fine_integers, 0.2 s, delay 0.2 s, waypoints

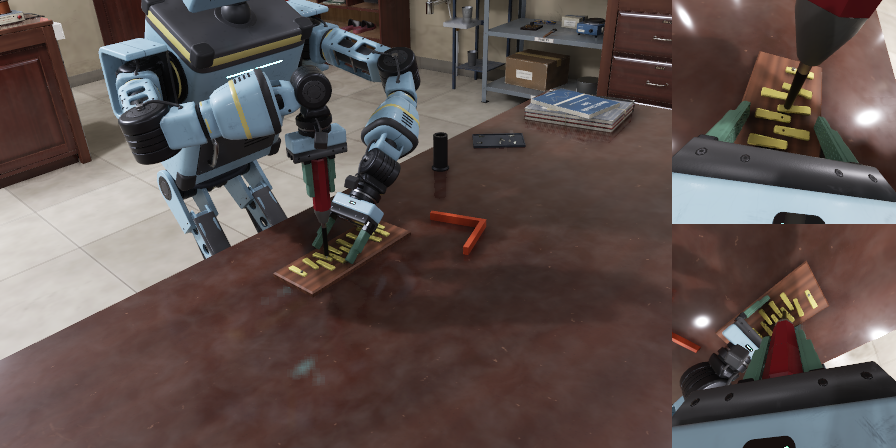R 553 -152 185, 0 -1 -100, -35 -94 1, 33. L 551 -130 27, 3 -77 -64, -100 -4 0, 90. Base. Camera 1437 -889 731, -66 58 -48, 69 72 -8
55307,-15222,18510,30846,-5577,17,3326,55061,-13028,2665,17329,-16708,8153,9012,0,0,0

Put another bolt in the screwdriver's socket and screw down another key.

55320,-15362,18309,30835,-5630,-59,24,54986,-13075,2482,17321,-16709,8174,9013,0,-34,0
